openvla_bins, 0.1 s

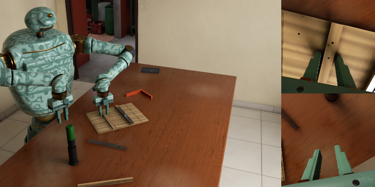R -377 125 1447, -1 89 45, -69 32 -65, 28. L -221 119 1798, -1 89 45, 89 -20 41, 30. Base. Camera 937, 1 -89 -45

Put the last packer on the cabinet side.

128 128 128 128 128 128 64 128 127 128 128 128 128 70 128 128 128
